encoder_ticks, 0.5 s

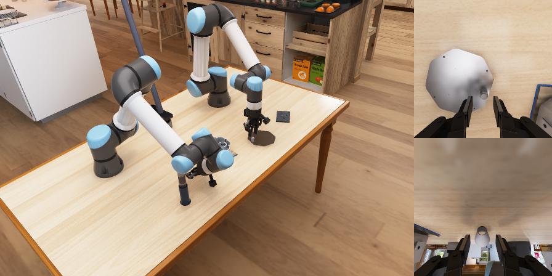R joints 9 33 96 80 84 5, 451 -198 37, -76 0 -65, 1 -100 0, 44. L joints 9 12 122 133 88 7, 498 205 67, 0 -4 -100, -4 -100 4, 36. Camera 1403 -985 1093, -59 56 -58, 72 69 -8
2146,2428,3141,2956,2999,2110,44,2155,2179,3439,3565,3051,2127,36

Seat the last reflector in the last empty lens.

2143,2465,3100,2895,2997,2102,44,2154,2179,3438,3565,3050,2127,36
